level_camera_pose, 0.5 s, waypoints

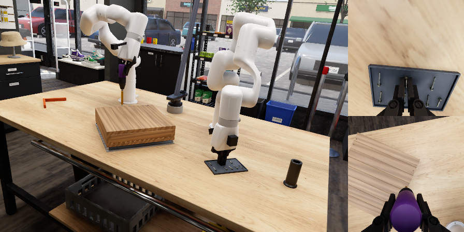R -230 237 1261, -24 93 -29, -75 1 66, 36. L 237 493 902, 1 100 -2, 92 0 40, 5. Camera 522, 3 34 94, 100 -9 0
R443559565476593471425501566036 L559623476501600498592500540005

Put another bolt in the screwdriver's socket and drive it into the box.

R443560565476593471425501566001 L559623476501600498592500540000
